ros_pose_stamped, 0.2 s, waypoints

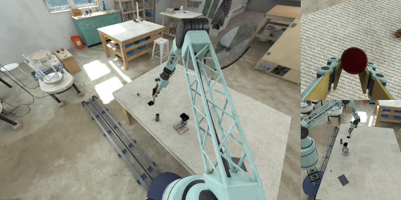R 843 349 153, -18 35 -92, 89 45 -1, 34. Base. Head 12 50. Camera 55 226 1014, 63 13 -77, 21 -98 0
pose: {position: {x: 0.8426, y: 0.3486, z: 0.1531}, orientation: {x: -0.514, y: -0.834, z: -0.102, w: 0.171}}
gripper: {position: 0.0341}
base: {forward: 0.0000, left: 0.0000, turn_left: 0.000}
head: {pan: 0.210, tilt: 0.874}

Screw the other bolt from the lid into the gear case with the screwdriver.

pose: {position: {x: 0.8427, y: 0.3486, z: 0.1535}, orientation: {x: -0.514, y: -0.834, z: -0.102, w: 0.171}}
gripper: {position: 0.0199}
